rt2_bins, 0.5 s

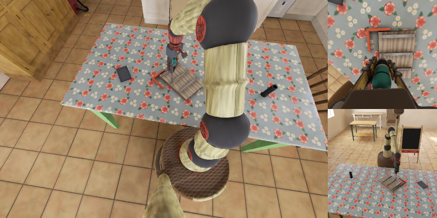R 587 -75 950, 0 1 -100, 41 -91 0, 34. Base. Camera 33 171 1623, 38 -13 -91, -31 -95 0

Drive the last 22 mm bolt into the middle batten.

0 127 127 125 128 128 127 254 128 128 128
